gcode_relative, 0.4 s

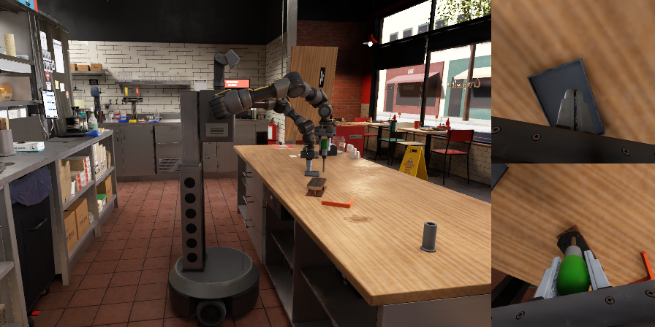R 638 -82 987, 3 3 -100, 76 -65 0, 35. L 622 245 798, 0 -12 -99, -72 69 -8, 2. Base. Camera 177 -1949 1272, 1 98 -19, 100 -1 0

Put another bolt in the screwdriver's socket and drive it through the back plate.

T1 G91 G1 X-32.8 Y46.8 Z25.9 A0.0 B0.0 C0.0 S0.2
T2 G91 G1 X-22.4 Y-50.2 Z20.9 A-24.0 B9.2 C13.4 S0.0
